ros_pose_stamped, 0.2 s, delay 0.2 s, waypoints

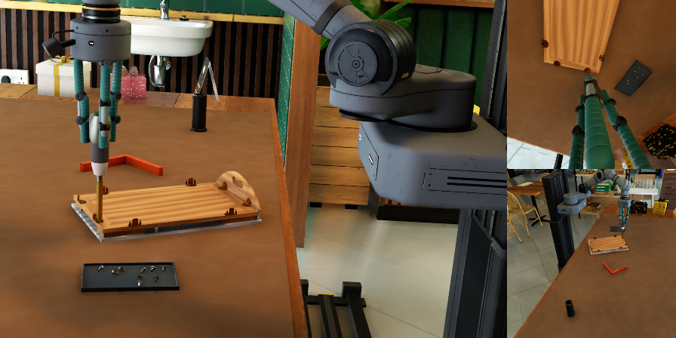R 596 -116 182, 1 -2 -100, -99 12 -1, 37. Base. Camera 337 1227 528, -1 -96 -28, -100 -1 6
pose: {position: {x: 0.5960, y: -0.1163, z: 0.1819}, orientation: {x: 0.665, y: -0.747, z: 0.009, w: 0.004}}
gripper: {position: 0.0366}
base: {forward: 0.0000, left: 0.0000, turn_left: 0.000}

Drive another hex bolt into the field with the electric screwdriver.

pose: {position: {x: 0.5967, y: -0.1170, z: 0.1789}, orientation: {x: 0.664, y: -0.747, z: 0.008, w: 0.004}}
gripper: {position: 0.0197}
base: {forward: 0.0000, left: 0.0002, turn_left: 0.000}
